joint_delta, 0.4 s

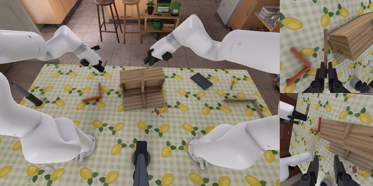R joints 37 -12 -12 126 42 55 -17, 441 -29 314, 0 64 -76, 36 -71 -60, 32. L joints 53 -13 -56 131 20 59 -27, 476 275 208, 0 -46 -89, -25 -86 44, 7. Camera -89 3 796, 55 2 -83, 4 -100 0

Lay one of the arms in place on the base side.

R478525483455552537661500 L530448578524546468631493
